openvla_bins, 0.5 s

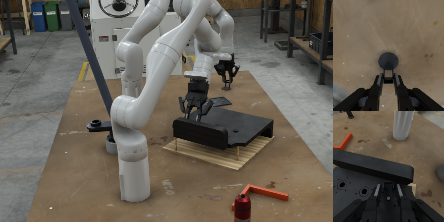R 96 28 1716, -21 94 -26, -93 -11 35, 32. L 309 -165 2346, 11 84 52, -91 -13 40, 24. Camera 814, -4 -92 -38

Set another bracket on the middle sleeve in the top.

149 96 100 133 165 116 96 119 107 86 120 93 111 0
